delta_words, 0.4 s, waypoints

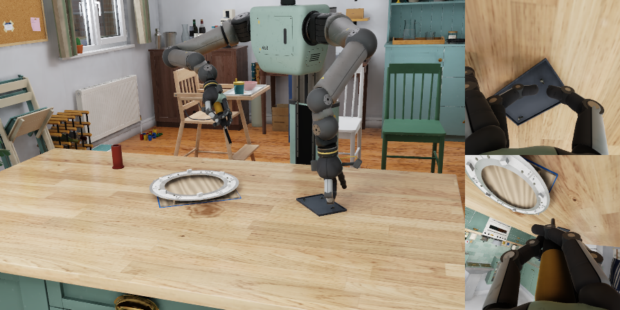R -65 427 1894, 19 66 -72, 82 30 48, 21, tips 0 -2 143, 23 -7 141, 0 37 147, -23 -10 140. L 283 595 1473, 10 99 -2, -32 1 -95, 11, tips 0 15 129, 23 -102 129, 0 -14 131, -23 -102 129. Base. Camera 622, -1 28 96, 100 4 0

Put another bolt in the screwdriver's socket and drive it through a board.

R up 1 tipaway 0 close 15t500517490i500499500m500472493r500500500 L left 1 down 7 open 1t500500500i500500500m500500500r500500500 B500500500
